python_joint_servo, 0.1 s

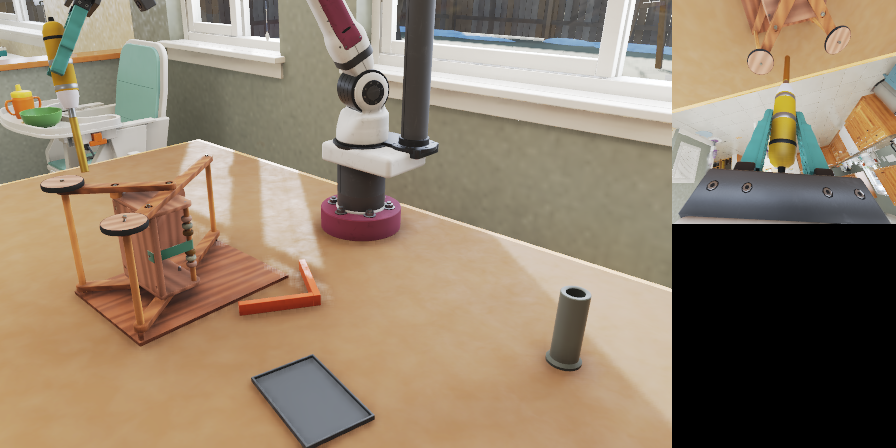R joints 21 21 71 1 70 -29, 524 -123 1135, 55 11 -83, 21 94 26, 31. Camera 865 758 1261, -66 -64 -40, -69 72 0
arm.servo_j([0.365, 0.375, 1.235, 0.015, 1.223, -0.512])
arm.gripper.move(0.031)

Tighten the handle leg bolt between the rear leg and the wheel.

arm.servo_j([0.262, 0.330, 1.269, -0.050, 1.235, -0.544])
arm.gripper.move(0.001)
